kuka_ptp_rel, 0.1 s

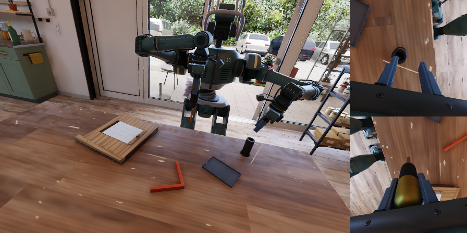R joints 109 28 -84 101 -71 101 -15, 407 -80 305, 0 0 -100, 100 2 0, 36. L joints 71 65 -66 112 -79 91 -64, 395 243 162, -10 -29 -95, -94 34 0, 40. Torso joints 341. Base. Camera 1104 -49 563, -85 -14 -51, -21 98 8

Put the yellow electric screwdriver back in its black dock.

R: PTP_REL {A1 0.02, A2 0.04, A3 0.02, A4 0.09, A5 0.02, A6 0.00, A7 0.05}
R: GRIP(0.3)
L: PTP_REL {A1 0.01, A2 0.03, A3 0.01, A4 0.08, A5 0.01, A6 0.00, A7 0.05}
SET_base({forward 0.0, left 17.7, turn_left 0.02})
